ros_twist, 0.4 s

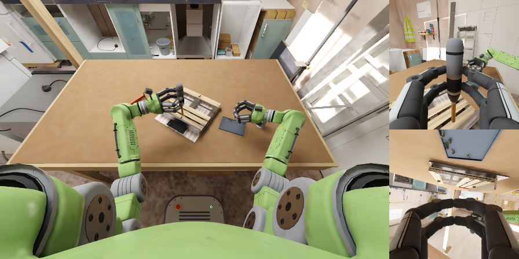R 562 -211 892, 47 82 -33, -88 44 -17, 0, tips 18 -6 129, 18 5 129, -18 6 130, -18 -6 130. L 555 68 992, 38 -92 -2, -92 -38 -1, 23, tips 18 20 145, 18 -19 146, -18 -19 146, -18 20 146. Base. Head 0 58. Camera 101 -1 1441, 53 0 -85, 0 -100 0

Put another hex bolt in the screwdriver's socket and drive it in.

right_twist: {linear: {x: 0.008, y: 0.019, z: 0.065}, angular: {x: 0.89, y: -0.09, z: -0.06}}
right_gripper: {position: 0.000}
right_thumb: {thumb_x: 0.000, thumb_y: 0.000, thumb_z: 0.000}
right_index: {index_x: 0.000, index_y: 0.000, index_z: 0.000}
right_middle: {middle_x: 0.000, middle_y: 0.000, middle_z: 0.000}
right_ring: {ring_x: 0.000, ring_y: 0.000, ring_z: 0.000}
left_twist: {linear: {x: 0.005, y: -0.198, z: 0.099}, angular: {x: 0.02, y: 0.02, z: 0.12}}
left_gripper: {position: 0.008}
left_thumb: {thumb_x: 0.000, thumb_y: 0.000, thumb_z: 0.000}
left_index: {index_x: 0.000, index_y: 0.000, index_z: 0.000}
left_middle: {middle_x: 0.000, middle_y: 0.000, middle_z: 0.000}
left_ring: {ring_x: 0.000, ring_y: 0.000, ring_z: 0.000}
cmd_vel: {linear: {x: 0.000, y: 0.000}, angular: {z: 0.000}}
head: {pan: 0.00, tilt: 0.00}
